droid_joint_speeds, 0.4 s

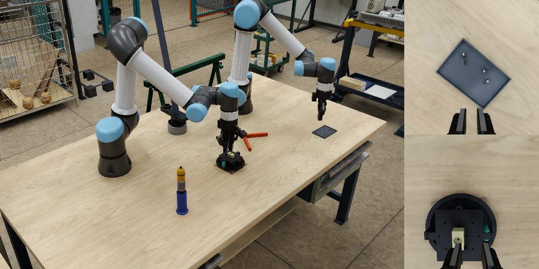R joints 33 10 117 128 91 34, 401 -41 109, 2 0 -100, -2 -100 0, 24. L joints -32 5 126 132 89 6, 507 531 95, 3 0 -100, 62 -79 2, 12. Camera 1393 -1133 1067, -62 59 -52, 68 73 0

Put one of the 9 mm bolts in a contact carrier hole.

[-0.39, -0.41, 0.28, -0.12, -0.01, -0.39, 0.72, -0.12, -0.11, 0.27, 0.48, -0.21, 1.19, 0.85]
